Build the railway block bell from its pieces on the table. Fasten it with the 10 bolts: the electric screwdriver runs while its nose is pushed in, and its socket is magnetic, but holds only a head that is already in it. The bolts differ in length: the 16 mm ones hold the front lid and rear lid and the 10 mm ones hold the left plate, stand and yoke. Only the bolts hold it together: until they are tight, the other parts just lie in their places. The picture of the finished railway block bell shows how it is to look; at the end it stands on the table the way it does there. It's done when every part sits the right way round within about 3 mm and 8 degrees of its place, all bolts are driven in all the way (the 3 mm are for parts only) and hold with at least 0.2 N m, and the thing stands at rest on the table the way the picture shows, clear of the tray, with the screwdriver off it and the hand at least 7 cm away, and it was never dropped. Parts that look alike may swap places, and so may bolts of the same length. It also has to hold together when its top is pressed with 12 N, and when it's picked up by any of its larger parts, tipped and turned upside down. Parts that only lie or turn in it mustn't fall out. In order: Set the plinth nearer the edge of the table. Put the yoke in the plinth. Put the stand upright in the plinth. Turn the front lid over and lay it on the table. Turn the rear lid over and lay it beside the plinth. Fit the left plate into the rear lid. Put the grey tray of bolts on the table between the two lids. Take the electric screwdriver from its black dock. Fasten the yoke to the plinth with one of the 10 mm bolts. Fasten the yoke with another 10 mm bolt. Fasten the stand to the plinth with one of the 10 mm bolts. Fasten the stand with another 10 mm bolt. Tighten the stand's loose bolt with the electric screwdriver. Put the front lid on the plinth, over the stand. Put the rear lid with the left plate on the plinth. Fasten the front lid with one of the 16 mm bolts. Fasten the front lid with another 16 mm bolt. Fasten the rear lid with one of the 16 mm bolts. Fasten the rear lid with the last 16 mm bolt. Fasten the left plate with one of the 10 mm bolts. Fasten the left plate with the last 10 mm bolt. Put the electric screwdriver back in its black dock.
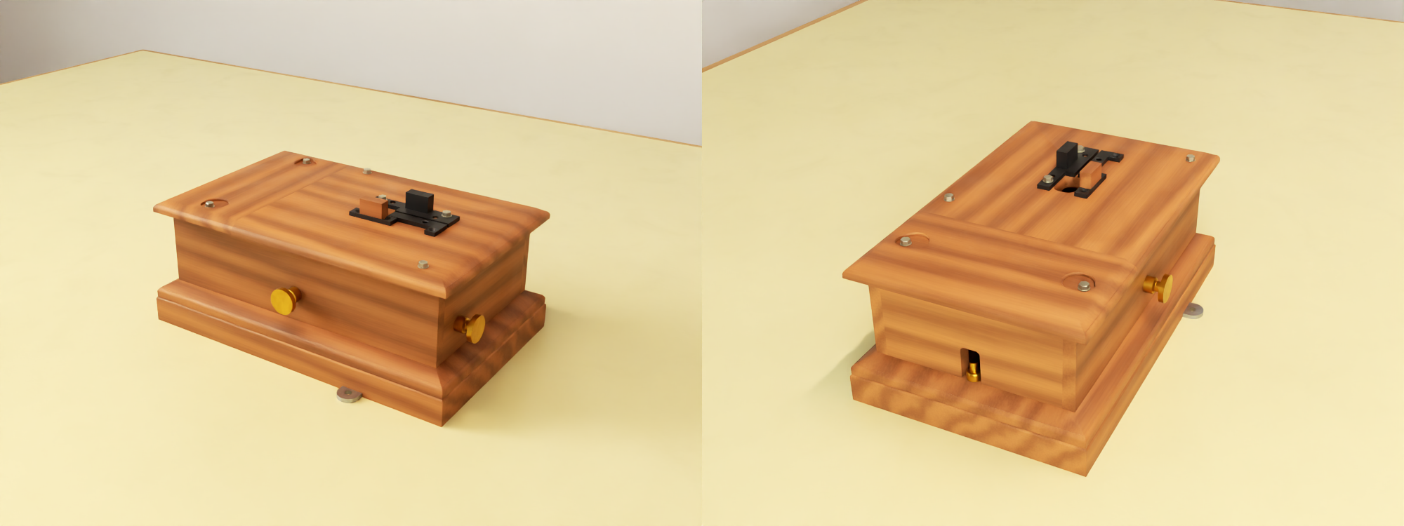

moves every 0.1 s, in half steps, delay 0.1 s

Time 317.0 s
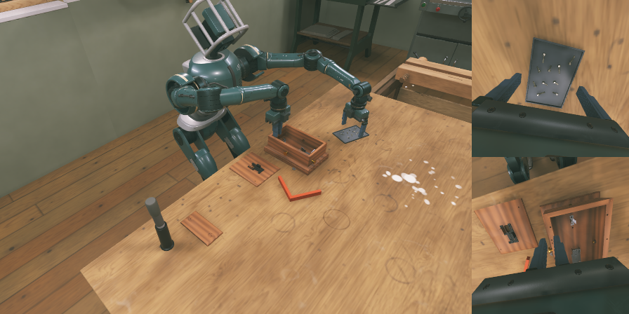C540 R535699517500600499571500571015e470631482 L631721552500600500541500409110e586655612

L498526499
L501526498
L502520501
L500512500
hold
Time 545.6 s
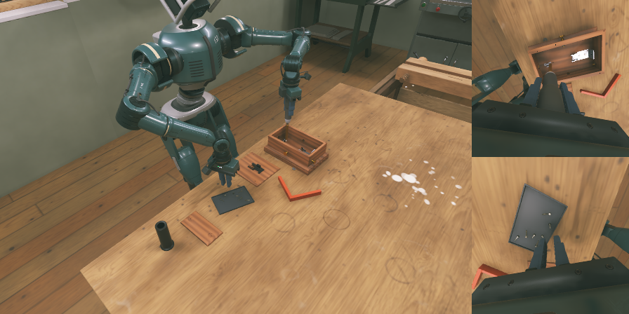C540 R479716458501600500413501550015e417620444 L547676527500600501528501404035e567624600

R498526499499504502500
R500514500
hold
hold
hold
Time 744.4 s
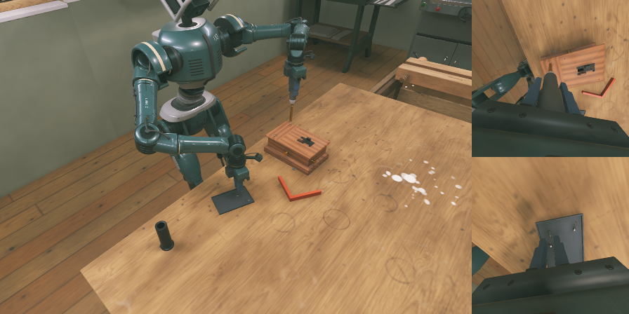C540 R491720459501600500544500410015e418649451 L553662542500600501528501404035e566618615

L500506500
L500504500
L500502500
L500502500
L500500500
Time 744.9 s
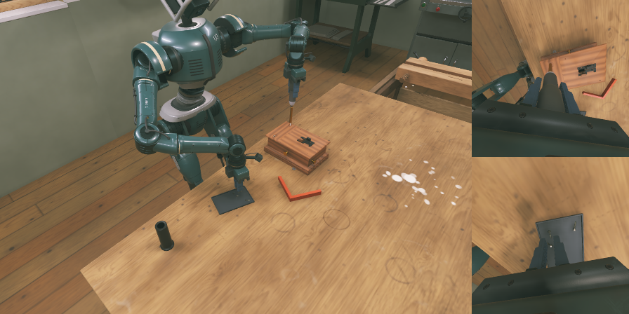C540 R491720459501600500544500410015e418649451 L553664542500600501528501404035e566619615

hold
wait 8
L500502500
L500510500
L500516500
L500518500
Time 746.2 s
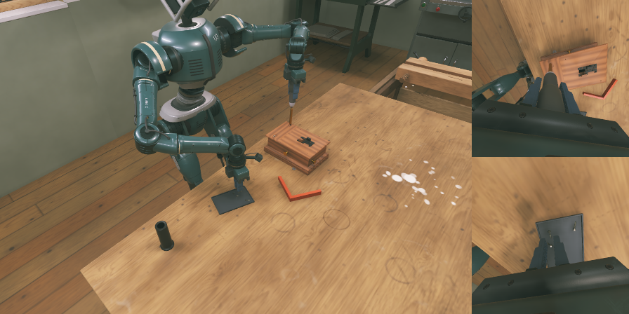C540 R491720459501600500544500410015e418649451 L553665542500600501528501404035e566619615

L500520500
L500520500
hold
hold
L501514503
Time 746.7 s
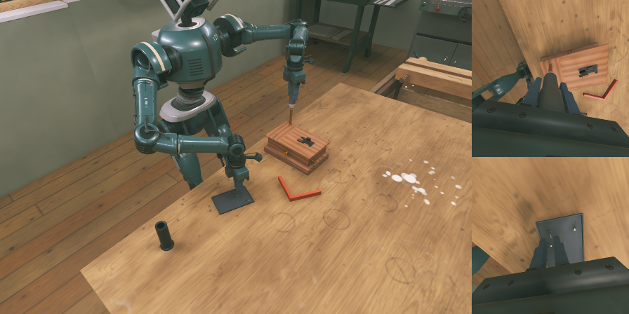C540 R491720459501600500544500410015e418649451 L553666542500600501528501404035e566620615

hold
L500512500
L500510500
hold
hold
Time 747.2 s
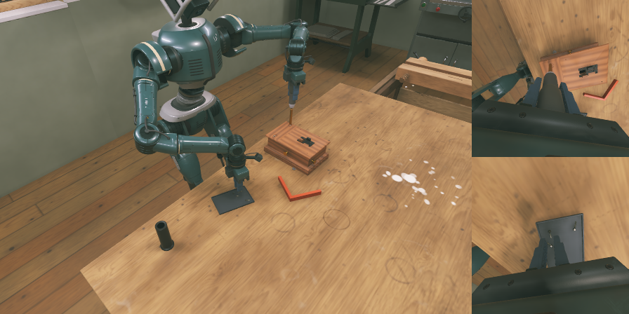C540 R491720459501600500544500410015e418649451 L553667542500600501528501404035e566620615

hold
L500510500
hold
L500512500
hold
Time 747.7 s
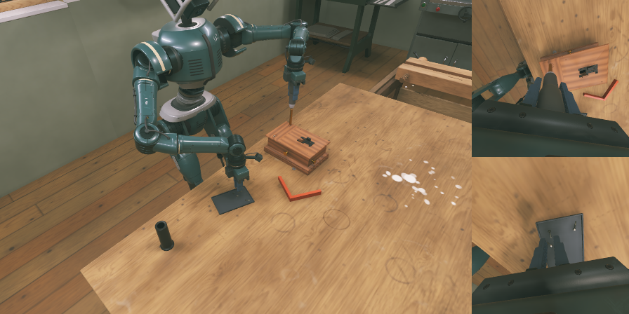C540 R491720459501600500544500410015e418649451 L553667542500600501528501404035e566620615

hold
hold
hold
hold
hold
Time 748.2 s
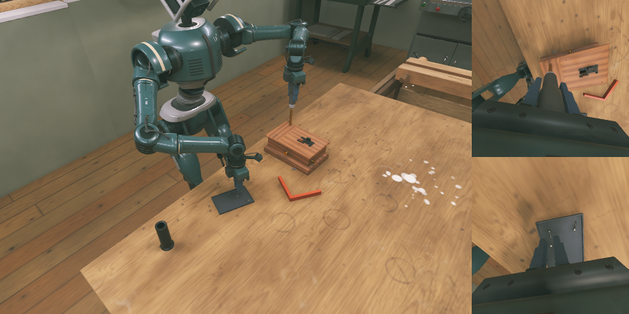C540 R491720459501600500544500410015e418649451 L553667542500600501528501404035e566620615

hold
hold
hold
L499510502
hold
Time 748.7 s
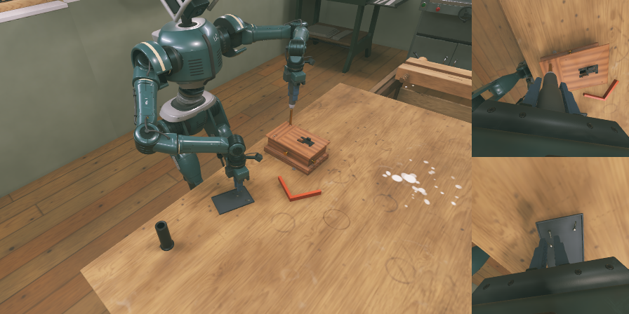C540 R491720459501600500544500410015e418649451 L553667542500600501528501404035e566620615

hold
L500512500
hold
hold
hold
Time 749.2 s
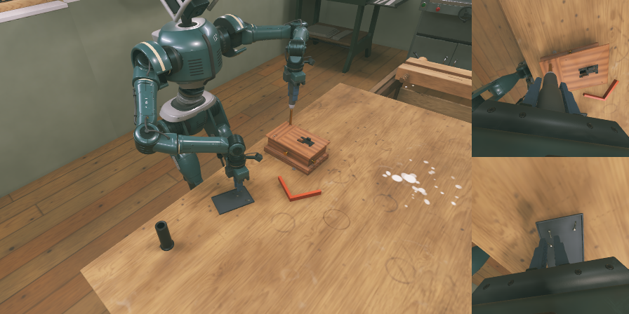C540 R491720459501600500544500410015e418649451 L553667542500600501528501404035e566620615

hold
hold
hold
hold
hold
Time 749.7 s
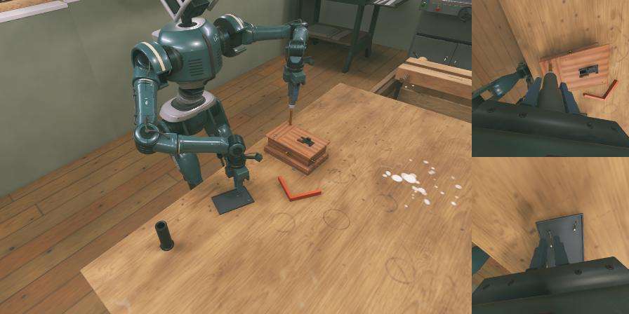C540 R491720459501600500544500410015e418649451 L553668542500600501528501404035e566620615

L500512500
hold
hold
hold
hold
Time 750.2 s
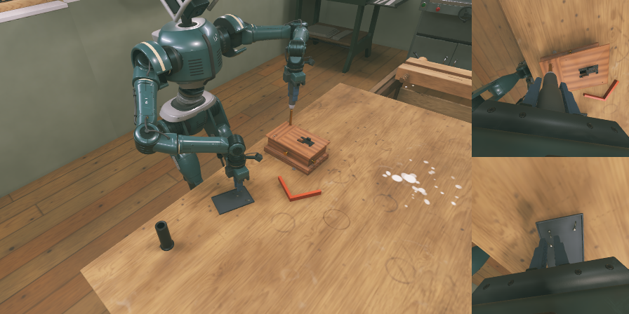C540 R491720459501600500544500410015e418649451 L553668542500600501528501404035e566621615

hold
hold
hold
L499512502
hold
